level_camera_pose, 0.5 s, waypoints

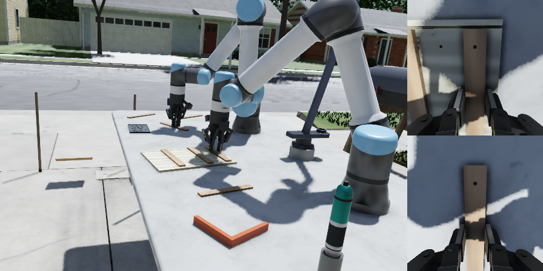R -109 416 1730, 1 100 0, -64 1 -77, 23. L 79 410 1334, -3 100 1, 89 2 46, 27. Camera 443, 2 26 96, 100 -7 0
R473604683501600500436501423023 L520602584497600501589502546027

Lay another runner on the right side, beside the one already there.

R475592677501600500448501414023 L520591577497600500593503537027
